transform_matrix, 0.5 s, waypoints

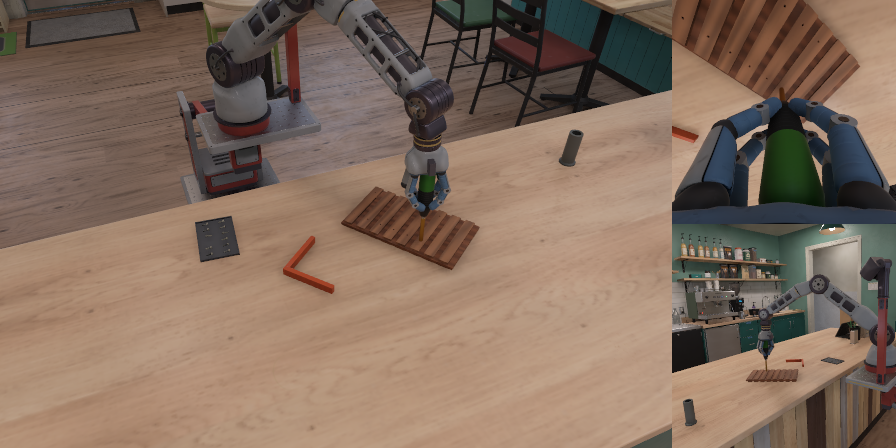R 927 275 144, 6 5 -100, 27 96 6, 6, tips 20 -10 145, 18 13 146, -18 12 145, -18 -11 145. Base. Camera 1757 -284 928, -70 28 -66, 38 93 0
matrix: -0.960 0.272 0.063 0.927 0.275 0.960 0.046 0.275 -0.048 0.062 -0.997 0.144; gripper: 0.006; thumb: 0.020 -0.010 0.145; index: 0.018 0.013 0.146; middle: -0.018 0.012 0.145; ring: -0.018 -0.011 0.145
base: 0.000 0.000 0.000

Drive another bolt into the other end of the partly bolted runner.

matrix: -0.961 0.272 0.056 0.927 0.273 0.962 0.006 0.279 -0.052 0.021 -0.998 0.146; gripper: 0.000; thumb: 0.019 0.003 0.139; index: 0.018 -0.010 0.135; middle: -0.018 -0.006 0.136; ring: -0.018 0.010 0.135
